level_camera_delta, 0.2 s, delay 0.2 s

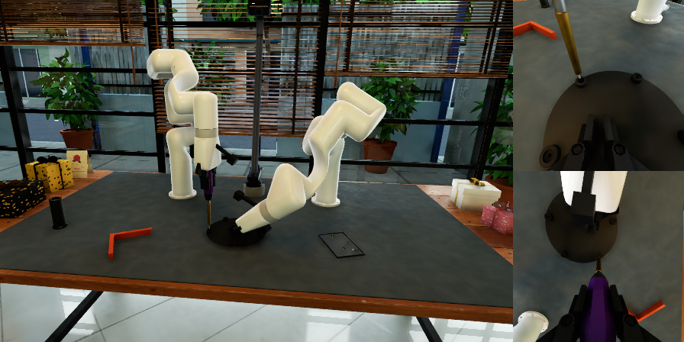R -156 328 976, 0 100 0, -37 0 -93, 29. L -59 493 957, -68 61 40, 51 0 86, 12. Camera 528, 0 29 96, 100 -2 0

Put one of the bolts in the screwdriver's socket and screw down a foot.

R501506500500500500471 L500506500500499500499
